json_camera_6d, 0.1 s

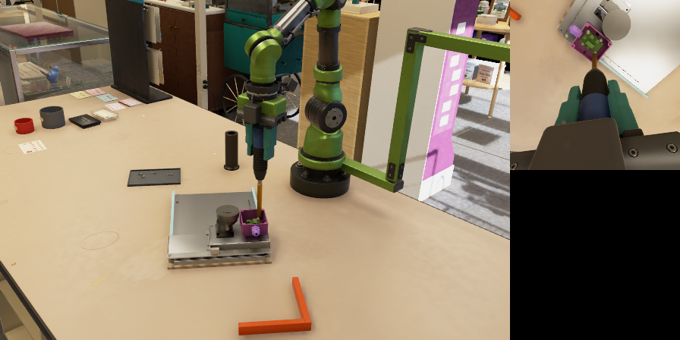R 12 -41 1081, -2 90 44, -83 -26 49, 32. Camera 658, 2 -90 -44
{"arm": {"position": [0.012, -0.041, 1.081], "rotation": [-0.554, 0.353, -0.754, -0.832, -0.255, 0.492], "gripper": 0.032}}

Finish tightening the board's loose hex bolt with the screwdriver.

{"arm": {"position": [0.010, -0.040, 1.082], "rotation": [-0.554, 0.346, -0.758, -0.832, -0.253, 0.493], "gripper": 0.000}}
